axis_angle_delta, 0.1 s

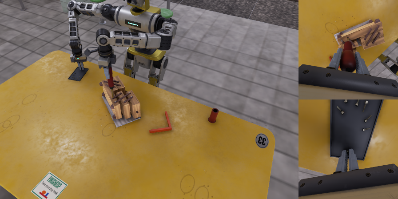R 281 -385 16, 0 0 -100, 57 -82 0, 6. L 519 96 322, 1 -1 -100, -94 -34 -1, 34. Base. Camera 1148 668 1008, -60 -32 -73, -47 88 0

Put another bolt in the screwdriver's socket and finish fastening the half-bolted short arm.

right position: 0.0 0.0 0.0; rotation: 0.16 0.97 -0.17 0.1; gripper: 0.7
left position: 0.0 0.0 -0.6; rotation: -0.14 0.99 -0.08 0.4; gripper: 0.0
base: 0.0 0.0 0.0
